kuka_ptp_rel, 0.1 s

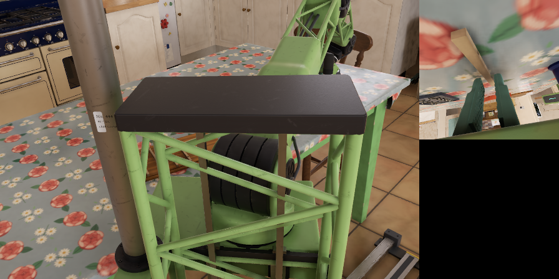R joints 17 69 58 23 92 26, 962 -172 11, -45 55 -71, -77 -63 0, 18. Torso joints 609. Base. Camera -512 -46 633, 85 18 -50, 16 -98 -7

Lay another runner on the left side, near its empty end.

PTP_REL {A1 -0.02, A2 0.10, A3 0.03, A4 0.01, A5 -0.12, A6 -0.04}
